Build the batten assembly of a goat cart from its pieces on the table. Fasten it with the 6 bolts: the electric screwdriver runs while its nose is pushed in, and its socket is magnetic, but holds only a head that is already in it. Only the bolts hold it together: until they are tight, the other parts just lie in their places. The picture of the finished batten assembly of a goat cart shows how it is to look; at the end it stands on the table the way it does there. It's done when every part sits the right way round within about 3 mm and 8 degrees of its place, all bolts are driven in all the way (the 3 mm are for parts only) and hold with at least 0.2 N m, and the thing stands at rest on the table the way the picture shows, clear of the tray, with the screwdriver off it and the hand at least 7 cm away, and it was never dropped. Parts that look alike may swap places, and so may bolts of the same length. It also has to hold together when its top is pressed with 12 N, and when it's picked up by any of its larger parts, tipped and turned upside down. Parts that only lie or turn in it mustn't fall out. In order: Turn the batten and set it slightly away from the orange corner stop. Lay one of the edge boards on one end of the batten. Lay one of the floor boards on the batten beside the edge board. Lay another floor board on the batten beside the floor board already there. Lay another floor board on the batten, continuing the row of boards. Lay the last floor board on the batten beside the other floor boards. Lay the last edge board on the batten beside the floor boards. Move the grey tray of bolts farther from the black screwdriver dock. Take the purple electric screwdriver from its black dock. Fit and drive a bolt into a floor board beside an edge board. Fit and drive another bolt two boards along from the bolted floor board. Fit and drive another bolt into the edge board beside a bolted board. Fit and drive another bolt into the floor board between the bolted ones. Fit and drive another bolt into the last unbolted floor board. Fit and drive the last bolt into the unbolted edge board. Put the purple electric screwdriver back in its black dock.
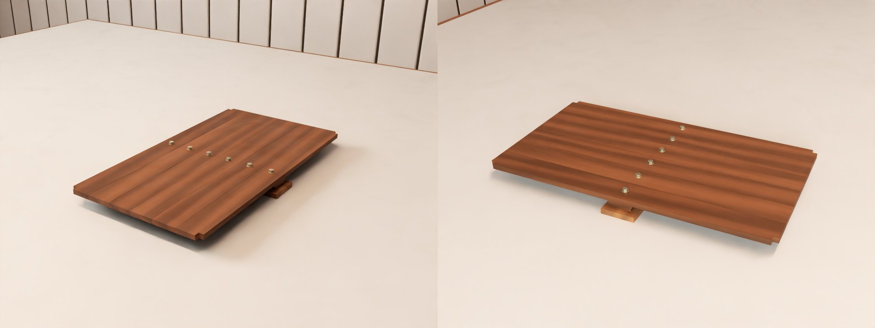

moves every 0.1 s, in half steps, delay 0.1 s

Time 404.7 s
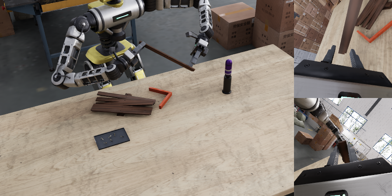C536 R479719656568474569526421444028e374750635 L537747643456542420473578556046e562707757

L493506489
L496504493
L497506495
hold
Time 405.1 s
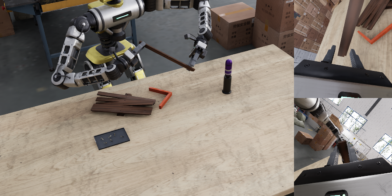C536 R479719656568474569526421444028e374750635 L536748641456542420473579556046e562708755

L499500498
L500498500500500500469
L500500500
hold
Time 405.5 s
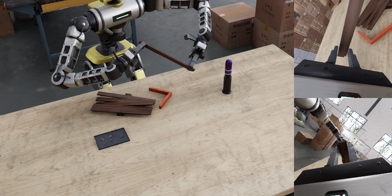C536 R479719656568474569526421444028e374750635 L535748641456542420473579556027e562708755

hold
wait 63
R500500500500500500518
Re506510507
hold
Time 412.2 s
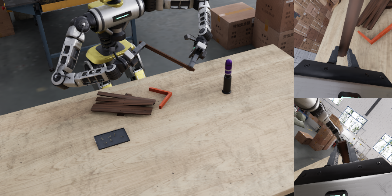C536 R479719656568474569526421444046e375751636 L535749641456542420473579556027e562708755

R502500499
hold
R495506489e501512512
R485514475e499520521
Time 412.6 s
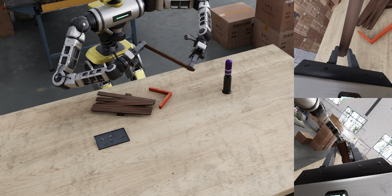C536 R479719655568474568526421444046e375753637 L535748641456542420473579556027e562708755

R474528457498500507500e490510515
R469540444496500516500
R466548449491500536500
R462554460483502554500 L498502501502500499500
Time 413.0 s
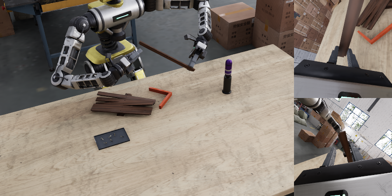C536 R473728645571486569537424447046e370750637 L535748641456542420473579556027e562708755

R461558469480502563500 L487506499507502494500
R460558473480502565500 L470514498516502490500
R459558472482502565500 L449524497526504483500
R457558470482502565500 L432532500535508474500
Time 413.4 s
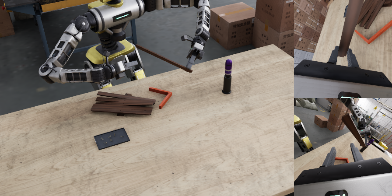C536 R464740639568531567570444455046e361734631 L529752641459554427481573565027e562700749

R456558468480502565500 L426534503540508471500e474390403
R456556468480502565500 L427532505544508470500e461408399
R457552470482502565500 L425534506546508469500e454440398
R457548470481502561500 L427536505543506468500e452474399
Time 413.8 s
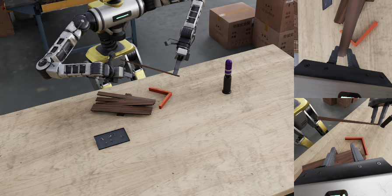C536 R454753632543568559589479459046e364727625 L512759642471582451502551586027e554680727

R467536476484502548500 L426532503541506468500
R477522485490500532500e519486487 L425534506542506470500
R487512491496500516500 L425534506542506470500
L426534503540508473500
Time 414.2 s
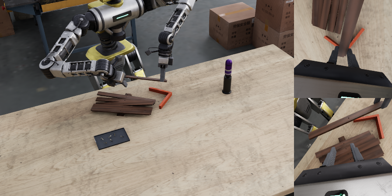C536 R448759628524582553591499460046e368724623 L496767643492598481515520597027e537677703

R500500500501500502500 L438540500532506479500
L458548497521504486500
L479546491511502493500
L492540486503502497500
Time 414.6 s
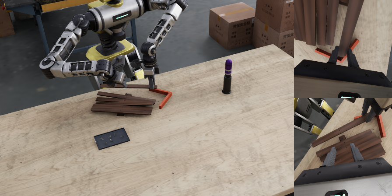C536 R448759628523582553591501459046e368724622 L486777642504600499519500598027e523684690

L497528482
L497516482
L499506488
L498504492
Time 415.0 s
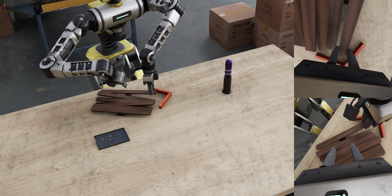C536 R448759628523582553591500460046e368724622 L486781639505600499520500598027e521688688

L498502494
L498502494
hold
L499500498
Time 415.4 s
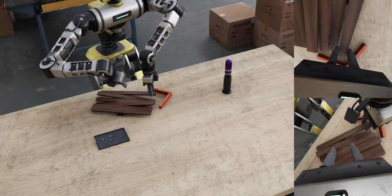C536 R448759628523582553591500460046e368724622 L485781637504600499520500598027e521689687

hold
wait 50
L499502498500498500500
L499504496
L499506498
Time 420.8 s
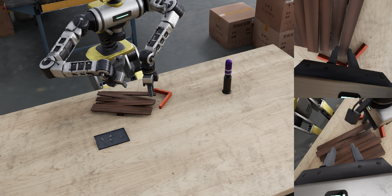C536 R448759628523582553591500460046e368724622 L485782637505600499519500598027e520690687

L499504498
L502502499
hold
L501502502
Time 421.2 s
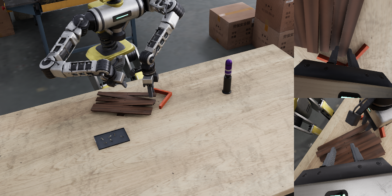C536 R448759628523582553591500460046e368724622 L485782637504600499519500598027e520690687

hold
hold
L498502501e493494498
hold
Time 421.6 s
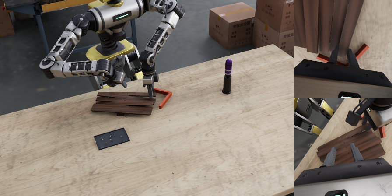C536 R448759628523582553591500460046e368724622 L485783637504600499519500598027e520690687

L498502499
L499502496
hold
L502500499
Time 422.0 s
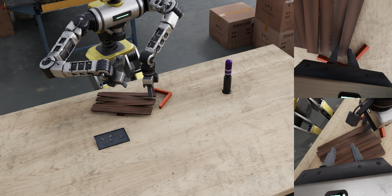C536 R448759628523582553591500460046e368724623 L485783637504600499519500598027e519690686

hold
L501502502
hold
hold
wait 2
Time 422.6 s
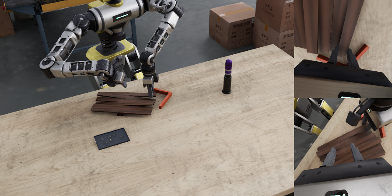C536 R448759628523582553591500460046e368724622 L485783637504600499519500598027e520690686

hold
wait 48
L500500500500500500515
L500500500500500500511
hold
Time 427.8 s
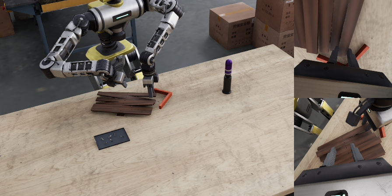C536 R448759628523582553591500460046e368724622 L485783637504600499519500598041e520690686

hold
hold
hold
hold
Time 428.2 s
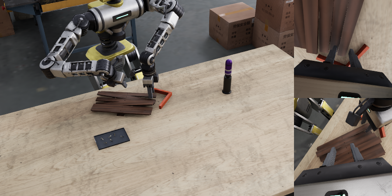C536 R448759628523582553591500460046e368724622 L485783637504600499519500598038e520690686

hold
hold
hold
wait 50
R499502498498496499503 L500496500
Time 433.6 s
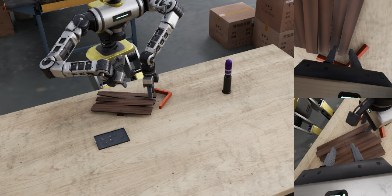C536 R448759628523582553591500460046e368724622 L485783637504600499519500598038e520690686

R497504488495488497500 L500480500
R495506474494474493509 L501462502
R491510459491458490500 L509446510499496502500
R488514447486444487508 L525440522498490507500
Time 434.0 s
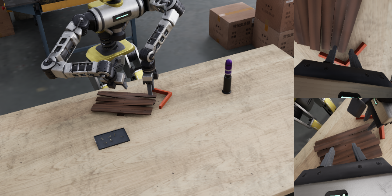C536 R447760622517583553597494478055e372725621 L486775638503600499518501598038e522685689

R485514438484436486500 L544446540497482511500e558454555
R486514433483432484508e537480482 L558456555498476515505
R488514431483432484500e532462481 L564460562496474518500
R487514429481432484507 L567458563496474518500
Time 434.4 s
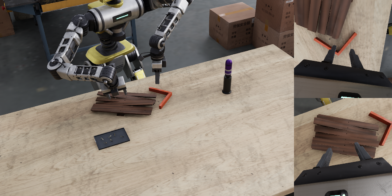C536 R444763608502588547594483529071e380721617 L498765649493600495501505600043e537676704

R490518430481430482500 L568458561496474518500
R492518430481430482508 L567458559496472518500e561490610
R492516430481430484500e523486492 L566460561496472518500
R492514430481430484507 L564460562496474518500
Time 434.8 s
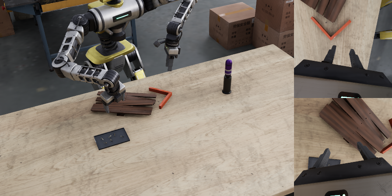C536 R442767592492594532563480575086e387719615 L513755662481598489479507598043e552673728

R491516428481430482500 L564460562496474518500e543530621
R491518428483432482508 L564462562496474518500
R491516428483432484500 L566464561496474518500
R493516427481430484507 L565464557496472518505
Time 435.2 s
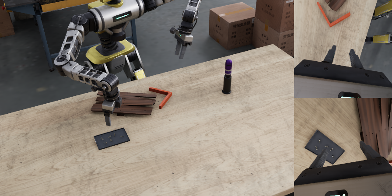C536 R439770576492598515514486598101e389717615 L527746676471594480459506591043e559680755

R494520431481432482500 L564462555498472517500
R496530439483440484500 L564460555498474517497
R497544457489458489500 L562460554496476516500
R500552475492474494500 L555464550497478513500
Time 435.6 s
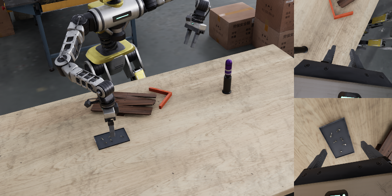C536 R438777564499600502470498595108e389719615 L541738688464589471441502581045e557689776

R501548487 L540472535498484509500
R501536496 L526482520500492506500
R501518498
R500506500 L504500501
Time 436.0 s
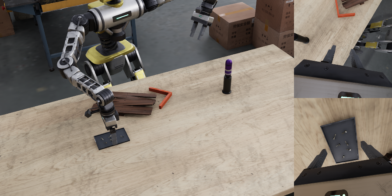C536 R438784562500600500466500594108e391722616 L548733693462586467435500576045e556693782

hold
L500500500
hold
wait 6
L500500500500498500500
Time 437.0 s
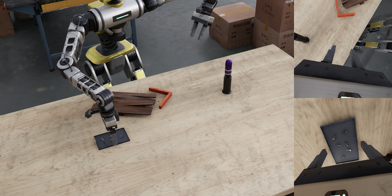C536 R438785562500600500466500594108e391722616 L548734693462587468435500576045e556692782

hold
hold
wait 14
R500506500
R500514500500498500500
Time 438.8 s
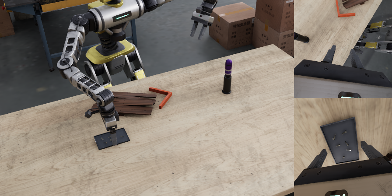C536 R438785562500600500466500594108e391722616 L548734693462587467434500575045e556693782

R501516502
R499510502
R501508502
R500508500
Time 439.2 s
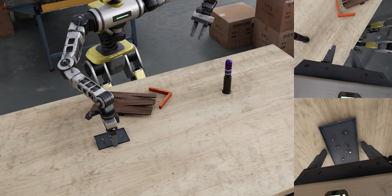C536 R438788562500600500465500594108e391723616 L548733693462587467434500575045e556693782

R500506500
hold
R500502500500500500472
hold
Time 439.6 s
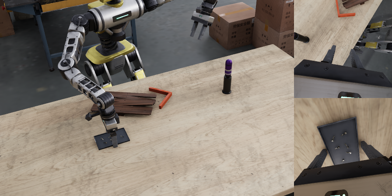C536 R438788562500600500465500594103e391723616 L548734693462587467434500575045e556693782

R500500500
hold
R500498500
R500486500
R498468501
R501446498e490472494
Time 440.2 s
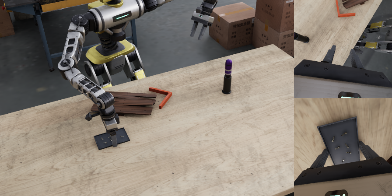C536 R438788562500600500465499594096e391723616 L548734693462587467434500575045e556693782

R504430499
R502438499
R500454500
R500472500
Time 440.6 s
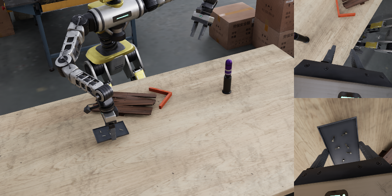C536 R438776562500600500465500594096e389717615 L548733693462587467434500575045e556693782

hold
hold
hold
hold
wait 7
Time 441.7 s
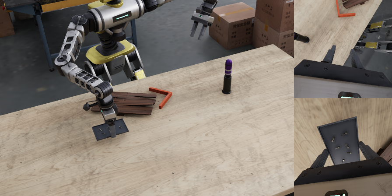C536 R438774562500600500465500594096e389717615 L548734693462587467434500575045e556693782

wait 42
R496492501 L499500498 B500500495
R484492500500502500500 L497500490500504500500 B500500484
R461494500500508500500 L491500475500508500500 B500500470
R442496501500510500500 L484498463500510500500 B500500457
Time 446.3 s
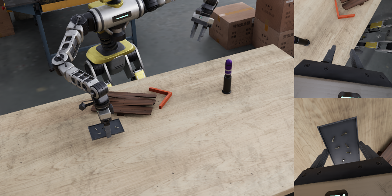C536 R426774562500600500472500596096e380717618 L545734685460586470440499580045e559691773

R435494505500510500500 L481498460500510500500 B500500446
R438492508500510500500 L480500464499510498500 B500500437
R449494512500510500500 L482500470498508499500 B500500431
R462494512500508500500 L484498477498506501500 B500500428
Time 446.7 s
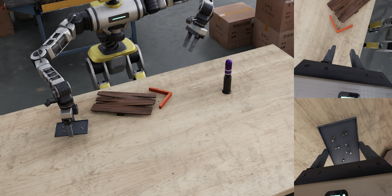C536 R382774571500600500498500600096e350717635 L529734658454587482463500593045e564687739

R478492510 L489500489500504500500 B500500429
L497500497500502500500 B500500432
R506494498 L505500503 B500500438
R518494491500496500500 L513500511498496501500 B500500447
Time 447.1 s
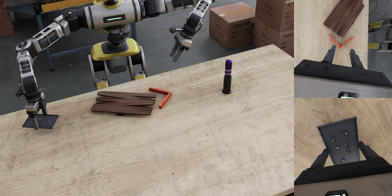C536 R348774587500600500521500598096e330716657 L510734638451587493485500599045e563686710

R532494481500494500500 L521500517500492500500 B500500458
R543492474500492500500 L527500524500492500500 B500500470
R552492470500490500500 L532500527500490500500 B500500484
R555492467500488500500 L537500529500488500500
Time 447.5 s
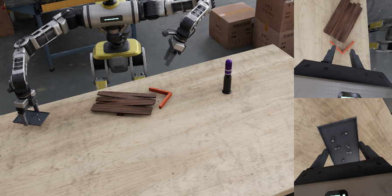C536 R342774590500600500524500597096e330717661 L507734636451587494488500599045e563689705

R554492469500490500500 L534500528500490500500
R537492478498494501500 L526500520500494500500
R518492489498496501500 L511498511
hold
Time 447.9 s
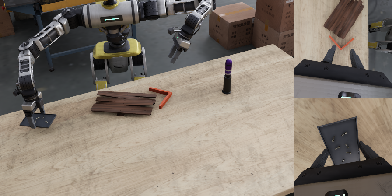C536 R351774585500600500518500598096e336718656 L512733640451587492483500599045e565693712

R502494499 L502500501500498500500
hold
hold
hold
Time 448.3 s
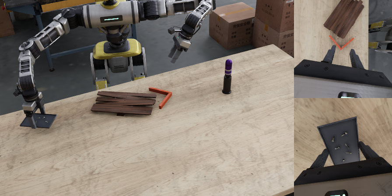C536 R351774585500600500518500598096e336718655 L512734640451587491482500598045e565693712

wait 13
R504494501500496500500
R513494501500486500500
R523496502500476500500
R532496502500468500500
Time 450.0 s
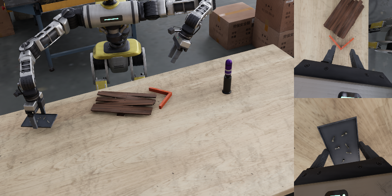C536 R353774585500600500508500600096e337718655 L512734640451587491482500598045e565693712

R536496503500462500500
R536496505500460500500
R535496505498462501500
R536496505498462501500
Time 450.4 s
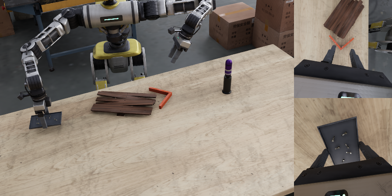C536 R361775586500600500479500598096e338719654 L512734640451587491482500598045e565693712

R538496502500460500500
R538496502500460500500
R538496502500462500500
R536498503500462500500
